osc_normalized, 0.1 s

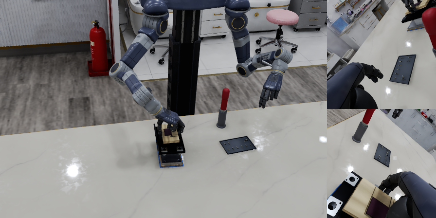R 522 -222 123, -1 3 -100, 8 100 3, 66, tips 15 7 125, 24 87 126, 6 87 126, -10 43 56, -22 42 51. L 422 270 162, 13 -11 -98, -75 64 -17, 88, tips 15 5 125, 23 -98 125, 6 -98 125, -10 -40 66, -21 -39 59. Base. Camera 1796 -531 1149, -80 18 -57, 20 98 2

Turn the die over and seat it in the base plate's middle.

[0.008, 0.005, -0.021, -0.011, -0.008, -0.014, -0.06, 0.000, 0.000, 0.000, 0.000, 0.000, 0.000, 0.000, 0.000, 0.000, 0.000, 0.000, 0.000, 0.000, 0.000, 0.000, 0.000, 0.000, 0.000, 0.000, 0.000, 0.000, -0.84, 0.000, 0.000, 0.000, 0.000, 0.000, 0.000, 0.000, 0.000, 0.000, 0.000, 0.000, 0.000, 0.000, 0.000, 0.000, 0.000, 0.000, 0.000]
